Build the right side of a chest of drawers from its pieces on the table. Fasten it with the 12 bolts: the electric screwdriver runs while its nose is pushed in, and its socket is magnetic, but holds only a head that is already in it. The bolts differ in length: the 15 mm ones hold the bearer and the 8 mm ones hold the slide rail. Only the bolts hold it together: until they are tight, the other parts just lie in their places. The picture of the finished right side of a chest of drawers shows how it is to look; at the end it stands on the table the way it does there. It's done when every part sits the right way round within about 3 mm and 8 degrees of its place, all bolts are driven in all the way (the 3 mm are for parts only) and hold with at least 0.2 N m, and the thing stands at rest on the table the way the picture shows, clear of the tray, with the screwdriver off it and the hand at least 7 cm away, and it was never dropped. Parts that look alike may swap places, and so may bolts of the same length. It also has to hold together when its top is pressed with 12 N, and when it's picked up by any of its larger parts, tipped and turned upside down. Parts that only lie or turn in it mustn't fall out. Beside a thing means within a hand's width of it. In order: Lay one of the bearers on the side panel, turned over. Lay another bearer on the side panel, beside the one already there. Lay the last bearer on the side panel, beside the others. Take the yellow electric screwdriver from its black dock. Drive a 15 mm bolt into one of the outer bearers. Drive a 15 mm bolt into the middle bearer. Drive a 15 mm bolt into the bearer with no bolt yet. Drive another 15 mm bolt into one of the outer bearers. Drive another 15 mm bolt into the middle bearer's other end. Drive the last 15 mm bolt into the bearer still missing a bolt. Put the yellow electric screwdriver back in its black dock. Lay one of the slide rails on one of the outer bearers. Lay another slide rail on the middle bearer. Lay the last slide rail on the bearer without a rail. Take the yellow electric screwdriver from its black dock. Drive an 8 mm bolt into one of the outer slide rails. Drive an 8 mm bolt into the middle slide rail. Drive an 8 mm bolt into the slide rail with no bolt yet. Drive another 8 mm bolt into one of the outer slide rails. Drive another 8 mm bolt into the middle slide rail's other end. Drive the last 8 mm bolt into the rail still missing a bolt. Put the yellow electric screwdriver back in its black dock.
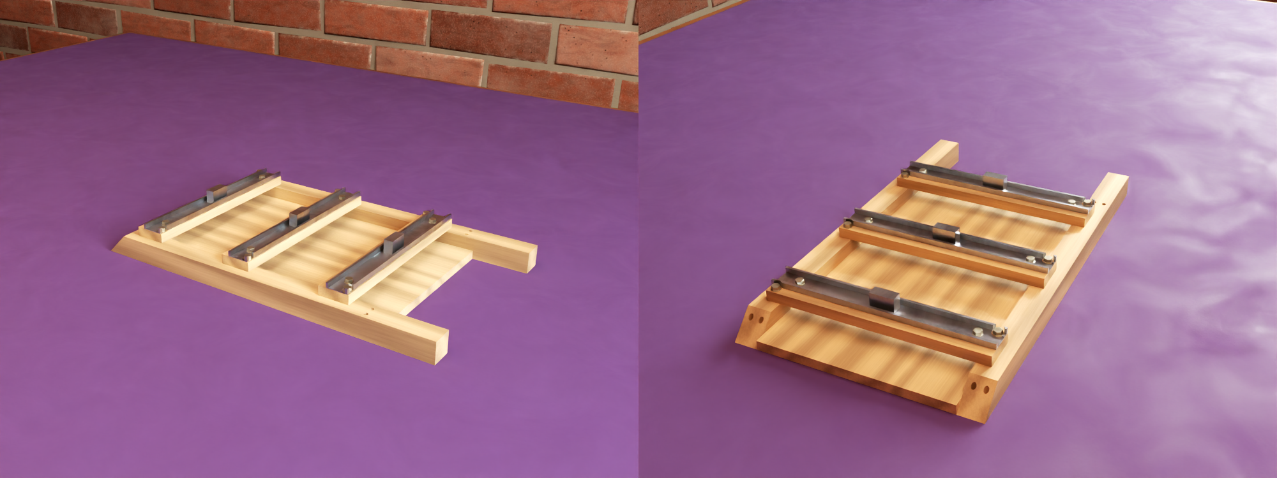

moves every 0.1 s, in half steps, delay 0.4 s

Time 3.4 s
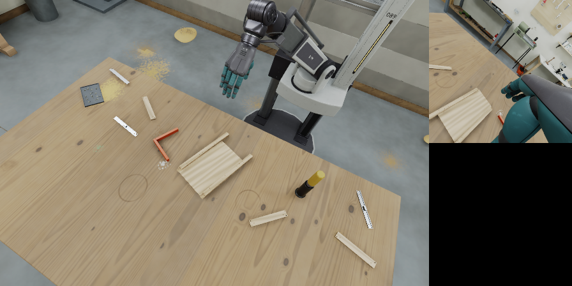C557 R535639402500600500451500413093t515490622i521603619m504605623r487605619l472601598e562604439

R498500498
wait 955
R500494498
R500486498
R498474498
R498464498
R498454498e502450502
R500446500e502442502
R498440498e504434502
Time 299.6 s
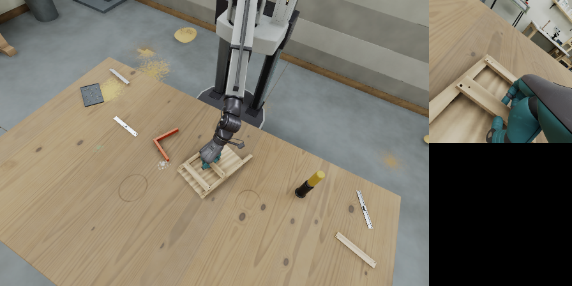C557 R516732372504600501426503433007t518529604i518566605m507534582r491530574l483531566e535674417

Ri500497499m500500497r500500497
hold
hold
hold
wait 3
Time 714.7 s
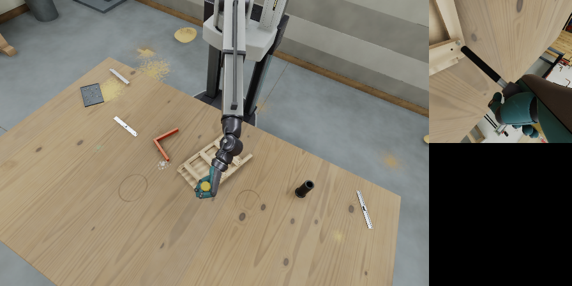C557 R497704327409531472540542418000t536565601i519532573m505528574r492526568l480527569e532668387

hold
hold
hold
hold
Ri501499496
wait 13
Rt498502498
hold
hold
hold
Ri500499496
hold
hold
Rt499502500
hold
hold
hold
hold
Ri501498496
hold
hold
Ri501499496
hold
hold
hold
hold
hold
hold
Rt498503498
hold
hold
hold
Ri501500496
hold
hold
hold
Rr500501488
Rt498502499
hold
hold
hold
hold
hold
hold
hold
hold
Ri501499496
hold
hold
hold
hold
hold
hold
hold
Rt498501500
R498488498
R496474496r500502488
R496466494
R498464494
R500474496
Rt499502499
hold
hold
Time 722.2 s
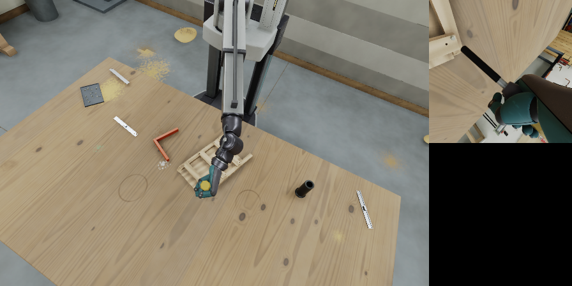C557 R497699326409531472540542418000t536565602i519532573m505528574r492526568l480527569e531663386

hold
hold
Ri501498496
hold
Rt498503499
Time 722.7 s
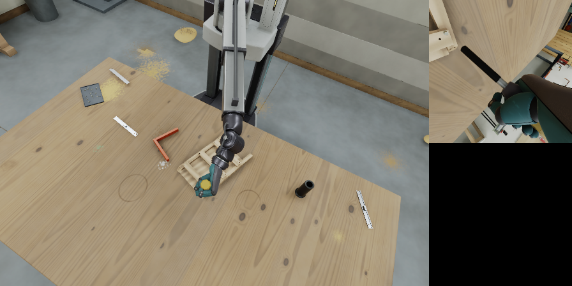C557 R497697326409531472540542418000t536565602i519531574m505528574r492526568l480527568e532662385

hold
Ri501499496
hold
Rt498503498
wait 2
B500494500
Rr499502488 B500481500
Ri501500496 B500466500
B500453499
B500445499
B501443500
R502500500 B501444500
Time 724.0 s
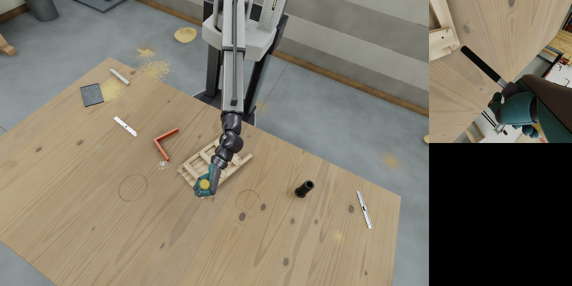C557 R493697328409531472539542418000t536565602i519531574m505528574r491526568l480527568e525662389

B500451499
B500462499
B500476500
Rr500502488
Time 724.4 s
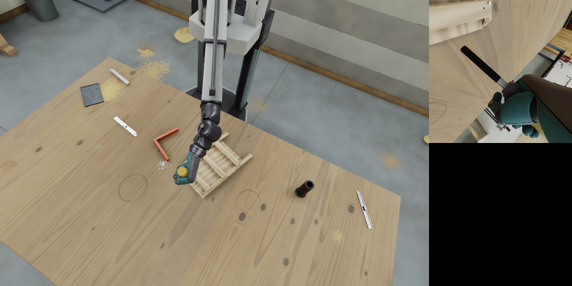C557 R472697340409531472539542418000t536565602i519532574m505528574r491526568l480527568e504662400

hold
hold
hold
hold
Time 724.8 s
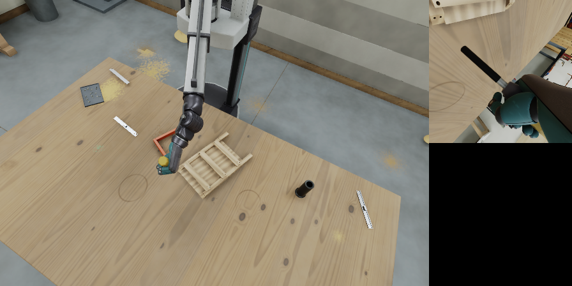C557 R459697347409532472539542418000t536565602i519532574m505528574r491526568l480527568e495662406

hold
hold
hold
hold
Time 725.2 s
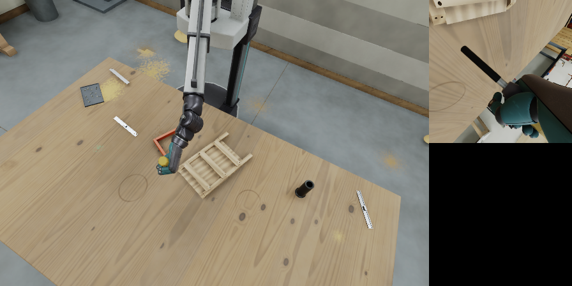C557 R460697347409531472539542418000t536565602i519532574m505528574r492526568l480527568e495662406

Ri500499496
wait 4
Ri501499496
hold
R494496506500502500500
R481490523500508500500
R465484544498516502500
R452480563498522504500
R446482571498526506500
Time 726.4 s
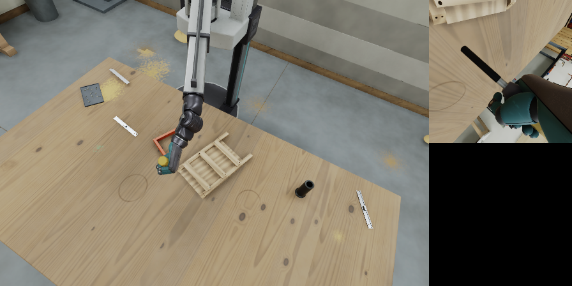C557 R460697347409531472539542418000t536565602i519532573m505528574r492526568l480527568e495662406

R442484576498528506500
R439486578496530506500
R437486584496532506500
R439486586498532506500
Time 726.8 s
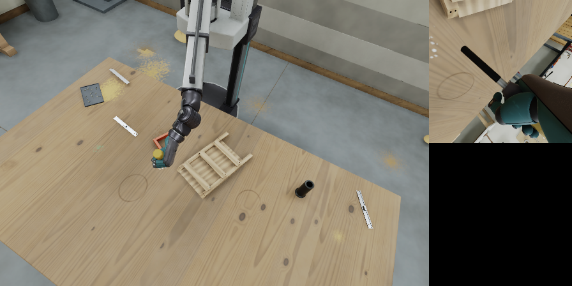C557 R452694357406529483528542413000t536565602i519532573m505528574r492526568l480527568e491661413

R437486586498530506500
R433488586498530506500
R435490584498532508500
R437492584496532508500r500502488
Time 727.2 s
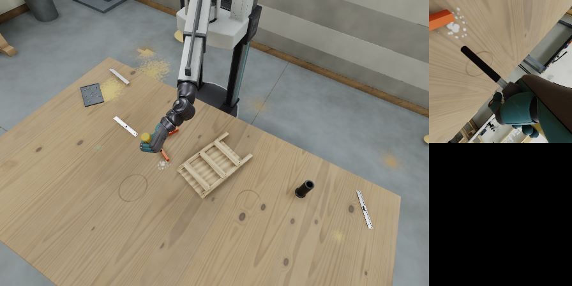C557 R439691375403524503507540409000t536565602i519532573m505528574r492526568l480527568e486660423

R433494584496532506500t498502499
R429494584498532506500
R427496583498532506500
R429496580496530506500
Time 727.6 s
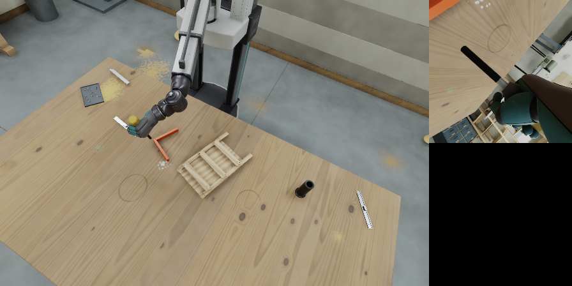C557 R426689393405519523485538409000t536565602i519532573m505528574r492526568l480527568e479661431

R435500578496530506500
R439504578498532506500
R437506580498532506500i502498496
R435506582496530508500
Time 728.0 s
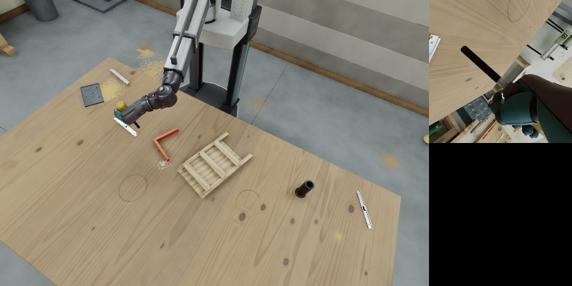C557 R412688411411515543464535414000t536565602i519532573m505528574r492526568l480527568e469662437

R431506586496530508500
R431508586498530506500i501499496
R429508584498532506500
R429510584496532506500
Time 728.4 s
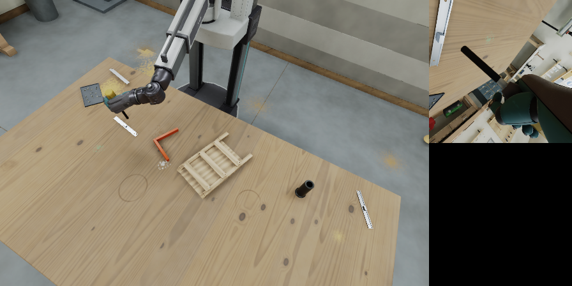C557 R399688429422512561444531423000t536565602i519531574m505528574r492526568l480527568e458665443

R429512582496530506500
R429512582496530506500
R429512582496530506500
R429514582496530506500
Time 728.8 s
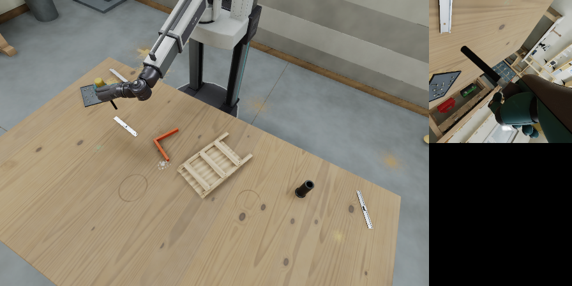C557 R385690447437509577427526437000t536565602i519531574m505528574r492526568l480527568e444669449

R433516580496528506500
R438518574496526506500
R448524563498522504500
R457530549498516502500t498503499i500500496
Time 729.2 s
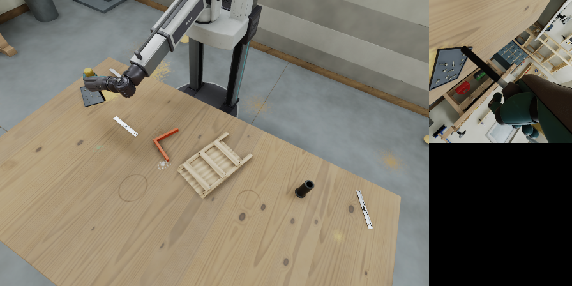C557 R371692465454508589414520454000t536565602i519531574m505528574r492526568l480527568e428672455

R472536530498510502500
R485536515498506502500l503501484
R496522504
R498506500
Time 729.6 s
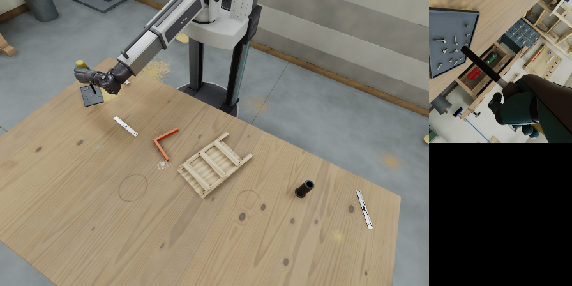C557 R360697480470508595406516469000t536565602i519531574m505528574r492526568l480527568e414678460

Ri501499496
hold
hold
hold
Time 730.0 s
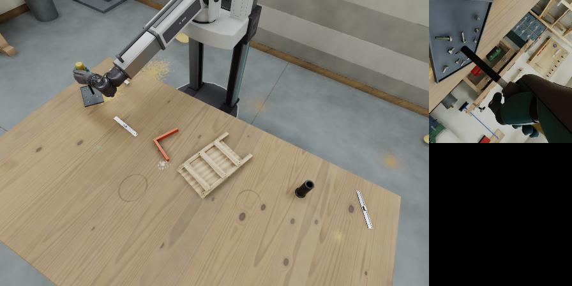C557 R357702484474508596405515473000t536565602i519532573m505528574r492526568l480527568e411682461

Rl502500484
R500500500498500500500
hold
hold
hold
Rt499503498
hold
hold
Rr500501488
Rt498502498
hold
hold
Rt498502499
hold
Rt498502500
Ri502499496
hold
hold
Ri501499496l503501484
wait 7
Rl502500484
hold
Ri500499496r499502488
hold
hold
hold
Rr500502488
hold
Rt499502498
hold
Ri501499496
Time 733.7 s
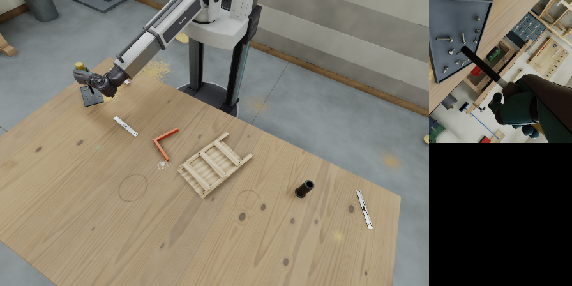C557 R357703483474508596405515473000t536565601i519531574m505528574r492526568l480527568e411682461

hold
hold
Rt499502500
Rl503501484
hold
hold
hold
hold
hold
hold
hold
Rt498503498
hold
hold
hold
hold
hold
Rr500502489l502500485
hold
hold
hold
hold
Ri502499496
hold
Rt498502499
Ri501499496
hold
hold
hold
hold
hold
Rl503500484
Rt498503499i500499496
hold
hold
hold
Rr500502488
hold
hold
hold
hold
Ri501499496
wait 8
Rt498502499
hold
hold
hold
hold
hold
hold
hold
Rl502500485
hold
Rr499502488
hold
Rt498503498
hold
hold
hold
Rt498502499
hold
Rr500502488l503501484
hold
hold
hold
Ri502499496
R502498498
R510498497
R516500497
R516502495
R514504495i501499495
R510506497
R506506500
hold
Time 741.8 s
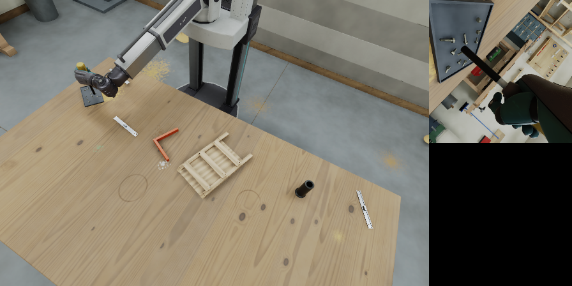C557 R359703483474508596405514473000t536565601i520531574m505528574r492526568l480527568e414683460

R500502500l502500485
hold
hold
Ri500499495
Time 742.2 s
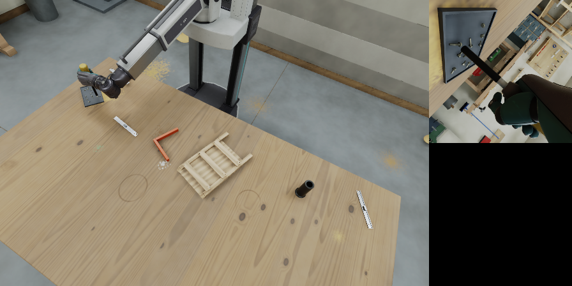C557 R361704483474508596405514473000t536565601i519531574m505528574r492526568l480527568e415684460

hold
hold
Rt499502499
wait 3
Ri501500496r500502488
hold
hold
Rl503501484
hold
hold
R498502498i501499496
hold
R498502500
R498504500t498502499
R498504500
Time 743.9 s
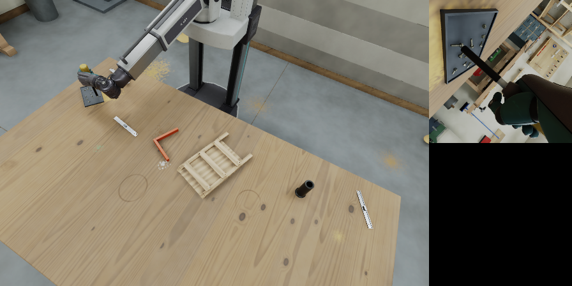C557 R361704483474508596405515473000t536565601i519532573m505528574r492526568l480527568e415684460

R500502500
R500502502
hold
R500498500
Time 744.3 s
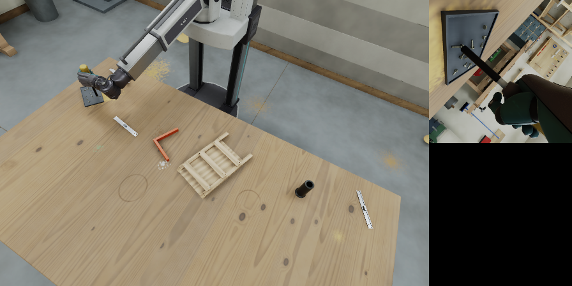C557 R361705483474508596405514473000t536565601i519532573m505528574r492526568l480527568e415685460

Rl502500485
hold
hold
R498500500
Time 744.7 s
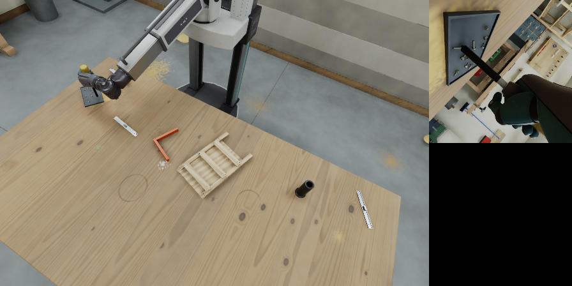C557 R361706483474509596405514473000t536565601i519532573m505528574r492526568l480527568e415685460

hold
hold
hold
hold
Ri501498496
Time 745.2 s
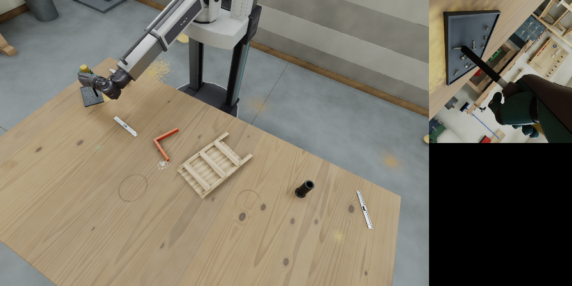C557 R361705483474508596405515473000t536565602i519531574m505528574r492526568l480527568e415685460

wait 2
R498500500498498500500
R496500498498488500500t498503499
R492500496500478500500
R492500494500474500500i501499496
R492500494500472498500r500501488
R492500494498470498500l503501484
R492500494498472500500
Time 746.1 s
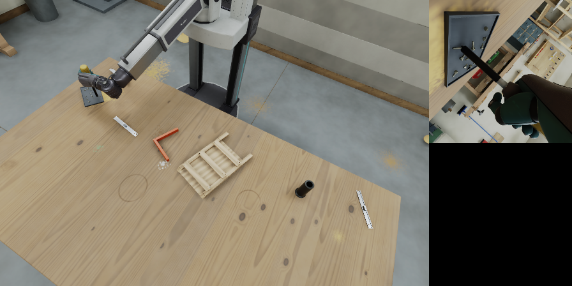C557 R360706482466509594407514465000t536565602i519531574m505528574r492526568l480527568e417685463

R496500496500482500500
Ri501500495
hold
hold
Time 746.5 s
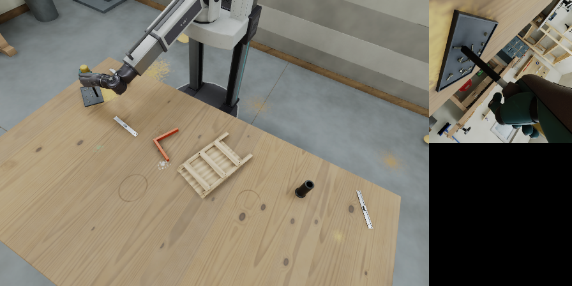C557 R357706481448509585416514447000t536565602i519531574m505528574r492526568l480527568e421684470

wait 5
Ri501499496
hold
Rr500502489
Rl502500485
hold
hold
R498500498
hold
hold
hold
hold
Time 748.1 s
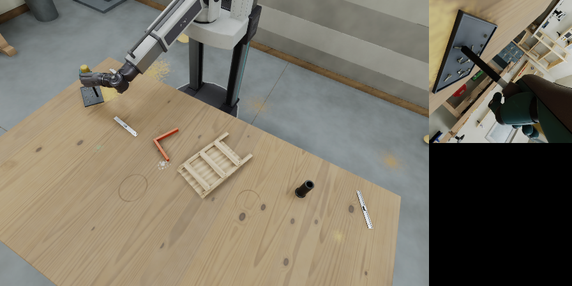C557 R357706481446509584418515445000t536565602i519532574m505528574r492526568l480527568e422684471

hold
hold
hold
hold
hold
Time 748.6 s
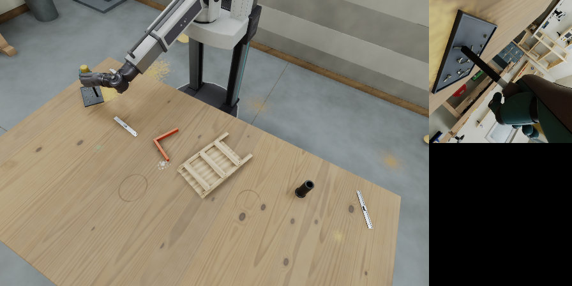C557 R357706481446509584418515445000t536565602i519532574m505528574r492526568l480527568e422684471

hold
Rt498502498r499502489l503501484
hold
hold
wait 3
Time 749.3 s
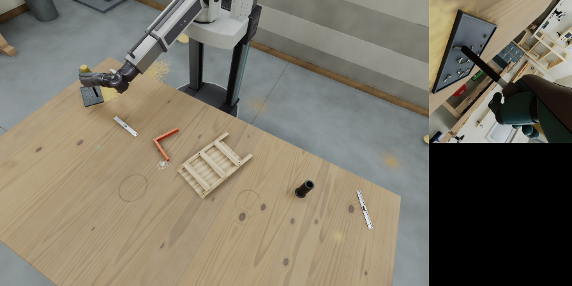C557 R357706480446509584418515445000t536566601i519532574m505528574r491526568l480527568e421684471

hold
Rt499502500
Rl502500484
Rr500501488
Ri501498496
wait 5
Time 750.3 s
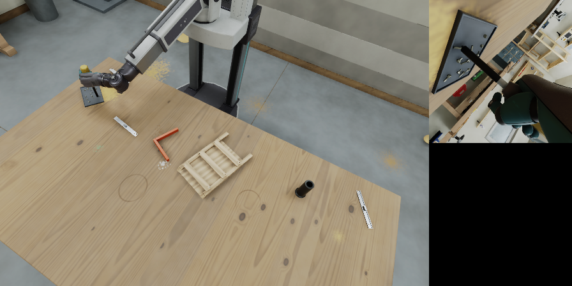C557 R357706480446509584418515445000t536565602i519531574m505528574r491526568l480527568e421684471

Ri500499495l503501484
Rr501502489
Rt498503498
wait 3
Ri501500496
Rr500502489
hold
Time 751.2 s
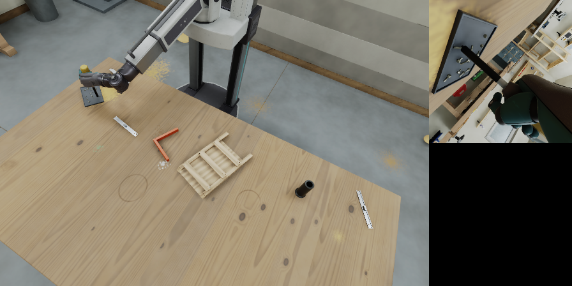C557 R357706481446509584418515445000t536566601i519532573m505528574r492526568l480527568e421684471

hold
hold
Rr499501488
Rt498502499
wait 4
Ri502499496
hold
hold
hold
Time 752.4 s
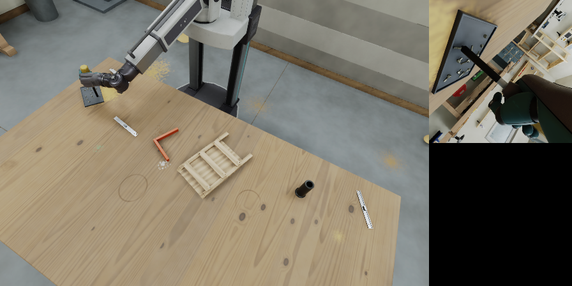C557 R357706480446509584418515445000t536565601i519532573m505528574r491526568l480527568e421684471

hold
Rr500502489
Rl502500485
R500498500i501499495
R500494500
R500488500
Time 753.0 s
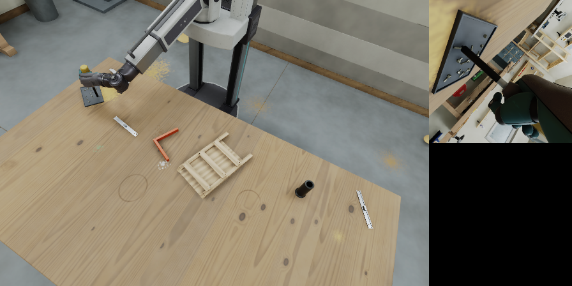C557 R357706480446509584418515445000t536565601i519532574m505528574r491526568l480527568e421684471

R498484500500500498500
R494480498502498492500
R485474491503498482500
R475468485506496470500i500499495
R467470478511494457500t498502500l503500484
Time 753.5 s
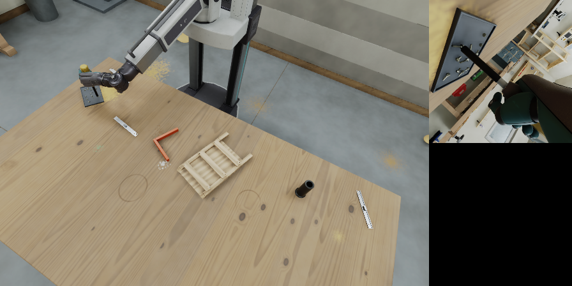C557 R357704481446509584418515445000t536565601i519532574m505528574r492526568l480527568e422682472

R458474474515492447500
R454490471514490439500
R452508473514490437500
R448526473516490435500
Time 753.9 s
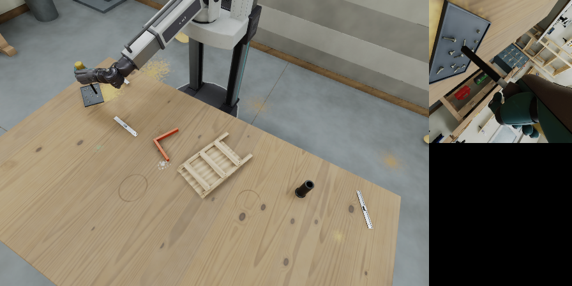C557 R354699479446513583423530444000t536565601i519531573m505528574r492526568l480527568e415671469

R448544473516490435500
R448560471514490439500t498503498i501499496r500502488
R452572473513492447500
R463576478509494457500
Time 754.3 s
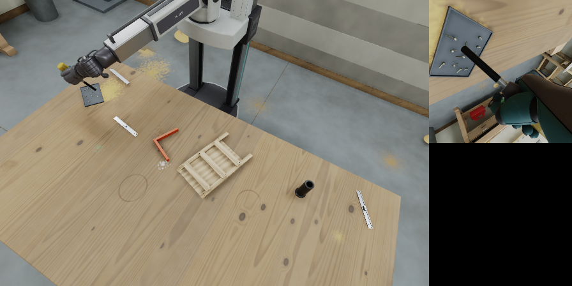C557 R344699473449526582447566446000t536565603i519532573m505528574r492526568l480527568e396660462

R473570486506496468500
R486562493503498480500
R496552498501498490500
R500526500
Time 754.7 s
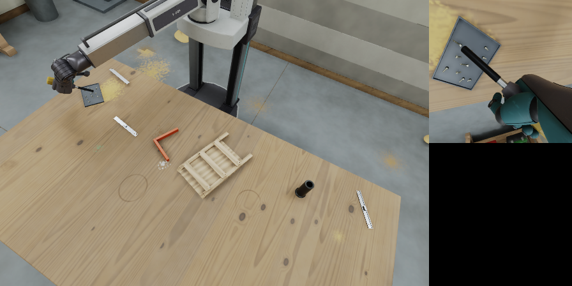C557 R334713467457536583483587454000t536565602i519531574m505528574r492526568l480527568e374666453

hold
R500498500t499502498i502499496
hold
hold
